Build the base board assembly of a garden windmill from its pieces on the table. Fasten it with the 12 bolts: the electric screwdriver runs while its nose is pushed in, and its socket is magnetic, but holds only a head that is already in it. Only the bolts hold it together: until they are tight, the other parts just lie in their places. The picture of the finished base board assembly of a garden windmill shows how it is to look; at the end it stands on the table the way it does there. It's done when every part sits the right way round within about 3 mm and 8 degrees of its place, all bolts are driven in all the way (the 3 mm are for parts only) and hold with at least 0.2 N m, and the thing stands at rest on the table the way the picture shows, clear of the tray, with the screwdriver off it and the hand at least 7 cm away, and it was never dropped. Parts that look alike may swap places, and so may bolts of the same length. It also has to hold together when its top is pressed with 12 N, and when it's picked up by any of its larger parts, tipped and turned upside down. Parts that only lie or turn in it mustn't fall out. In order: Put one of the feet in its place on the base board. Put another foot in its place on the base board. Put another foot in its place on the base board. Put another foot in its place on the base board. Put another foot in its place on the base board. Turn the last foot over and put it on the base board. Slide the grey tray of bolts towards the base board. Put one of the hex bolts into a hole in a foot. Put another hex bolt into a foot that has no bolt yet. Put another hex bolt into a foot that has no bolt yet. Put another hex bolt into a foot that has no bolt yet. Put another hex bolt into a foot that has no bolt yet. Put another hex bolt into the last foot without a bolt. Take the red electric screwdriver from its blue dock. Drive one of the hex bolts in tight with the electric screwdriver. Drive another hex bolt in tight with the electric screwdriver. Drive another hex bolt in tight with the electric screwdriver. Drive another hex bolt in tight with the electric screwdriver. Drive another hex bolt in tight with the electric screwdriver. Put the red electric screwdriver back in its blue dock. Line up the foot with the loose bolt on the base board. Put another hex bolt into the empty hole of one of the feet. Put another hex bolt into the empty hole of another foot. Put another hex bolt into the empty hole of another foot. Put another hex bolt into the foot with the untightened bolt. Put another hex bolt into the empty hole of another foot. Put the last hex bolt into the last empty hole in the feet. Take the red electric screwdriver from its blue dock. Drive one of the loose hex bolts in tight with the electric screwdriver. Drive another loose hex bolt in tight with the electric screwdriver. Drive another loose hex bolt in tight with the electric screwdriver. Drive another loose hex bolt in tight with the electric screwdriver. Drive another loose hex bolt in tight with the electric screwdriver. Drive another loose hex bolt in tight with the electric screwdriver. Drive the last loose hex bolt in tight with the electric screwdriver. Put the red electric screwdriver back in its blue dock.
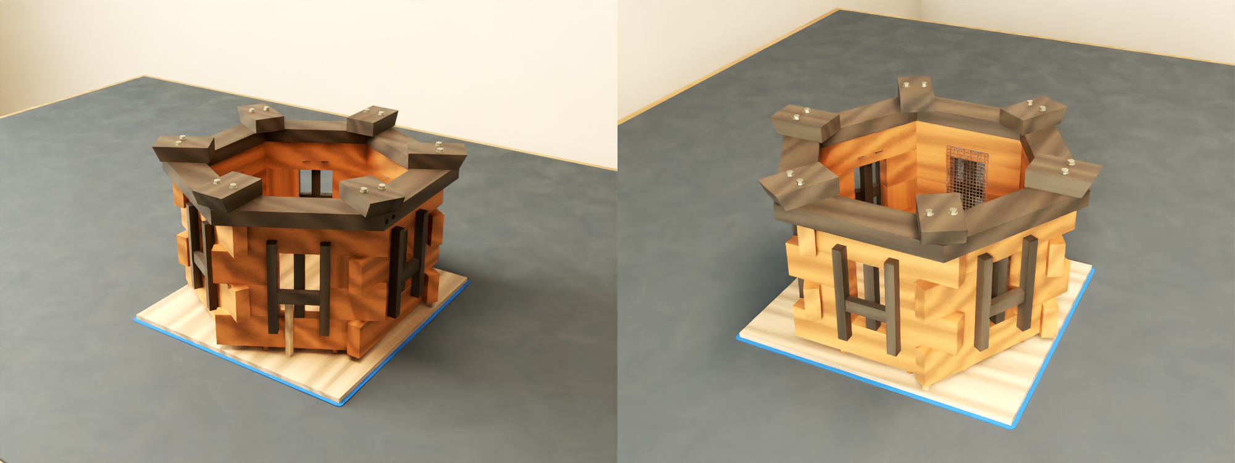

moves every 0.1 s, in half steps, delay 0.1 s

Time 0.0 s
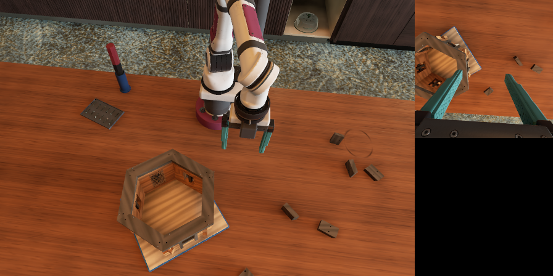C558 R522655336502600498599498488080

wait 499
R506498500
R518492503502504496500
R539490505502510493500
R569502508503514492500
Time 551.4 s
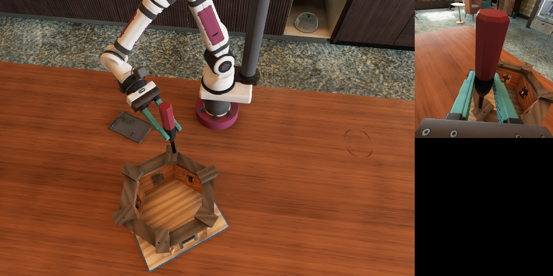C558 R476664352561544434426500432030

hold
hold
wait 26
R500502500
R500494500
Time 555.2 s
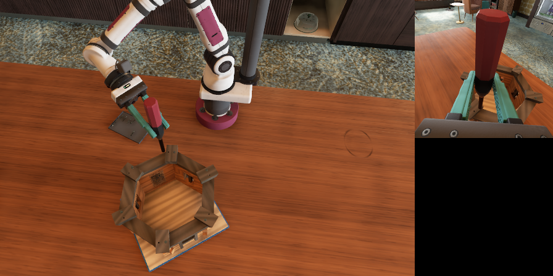C558 R467655347561545435427501432030

R419502457
R433508463
R448512471
R467512481
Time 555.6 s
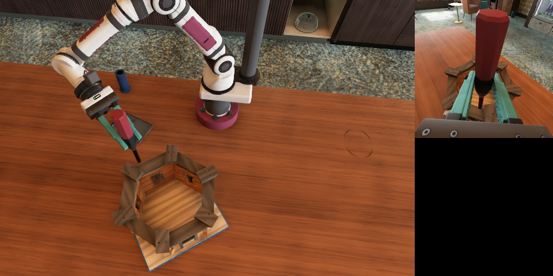C558 R450656339561544435427501432030

R482512489
R492510494
R496506498
hold
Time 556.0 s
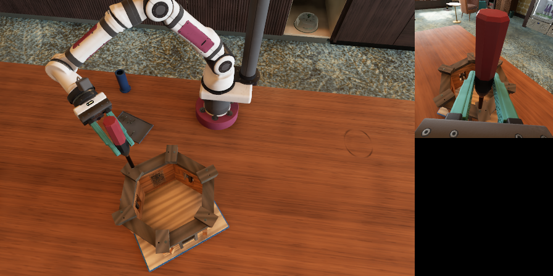C558 R448659337560544434426500433030

R500500500
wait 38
R499500501
R496500504
R494502505
R494504505
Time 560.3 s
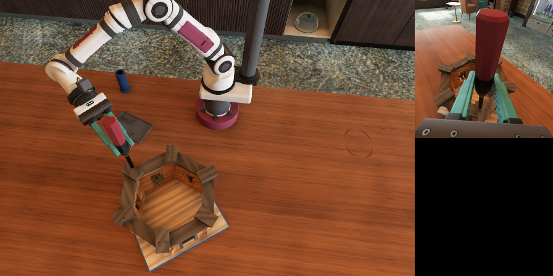C558 R447659337560544434426500433030

R497504503
R499504501
R499502501
R499502501
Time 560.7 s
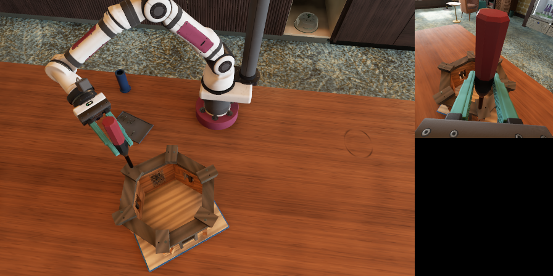C558 R447660338560544434426500433030

hold
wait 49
R501498501
hold
hold
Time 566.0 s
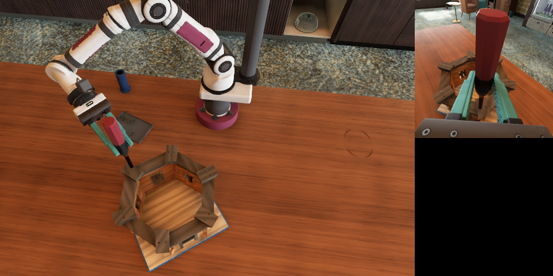C558 R447660338560544434426500433030

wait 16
R500500500
R500504500
R500506500
R500508500
R500508500
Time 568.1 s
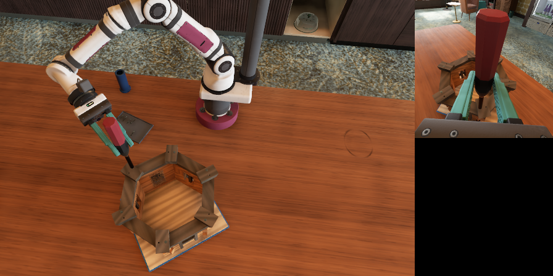C558 R447661338560544434426500433030

R499506501
R499506501
hold
R500506500
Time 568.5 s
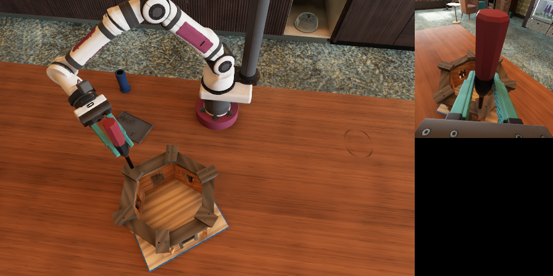C558 R447662338561544433426500433030

hold
hold
hold
hold
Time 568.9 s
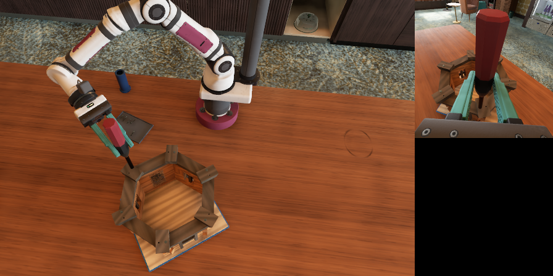C558 R447662338561544433426501433030

R500506500
hold
hold
hold
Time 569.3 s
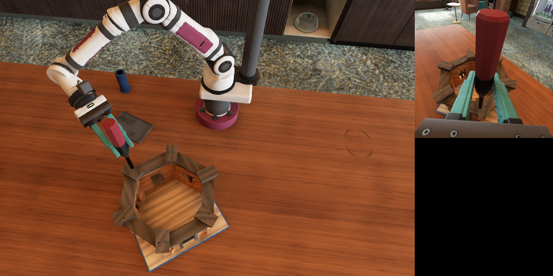C558 R447662338561544434426501433030

hold
hold
hold
hold
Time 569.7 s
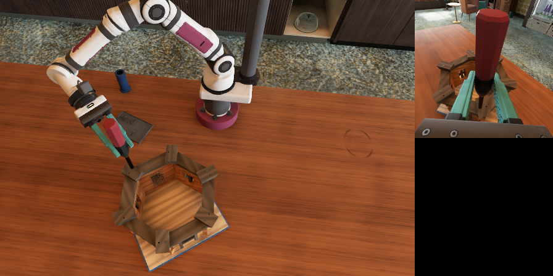C558 R447662338561544434426501433030

hold
hold
hold
hold
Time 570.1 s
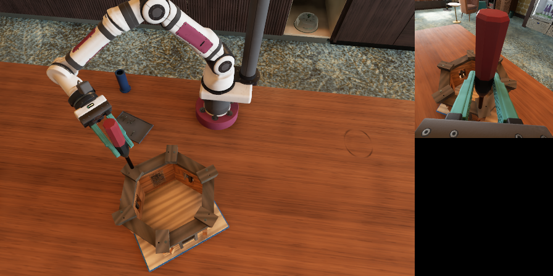C558 R447662338561544434426501433030

hold
hold
hold
hold
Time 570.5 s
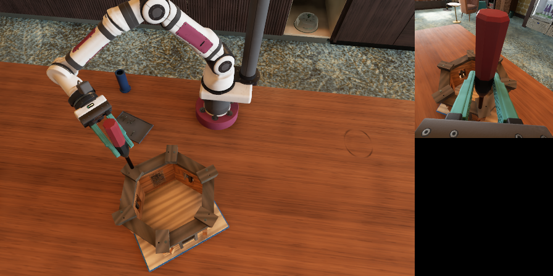C558 R447662338561544434426501433030

hold
hold
hold
hold
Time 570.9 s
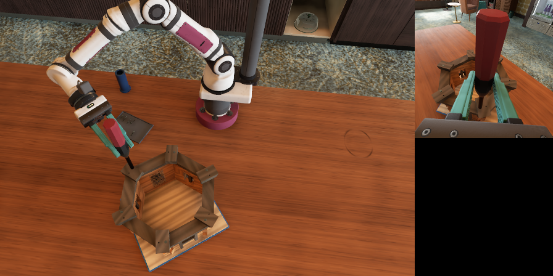C558 R447662338561544434426501433030

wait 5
R500506500
hold
R500506500
hold
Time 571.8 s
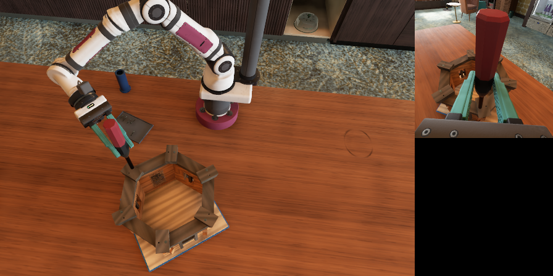C558 R447662338561544434426501433030

R500506500
hold
hold
R500506500
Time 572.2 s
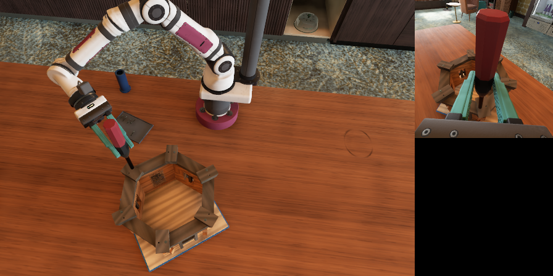C558 R447663338561544434426501433030

hold
hold
hold
hold
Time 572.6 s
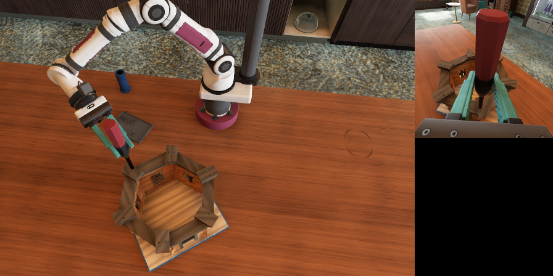C558 R447663338561544434426501433030

R500506500
hold
hold
hold
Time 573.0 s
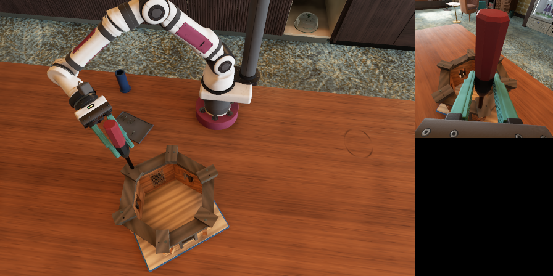C558 R447663338561544434426501433030

hold
R500506500
hold
hold
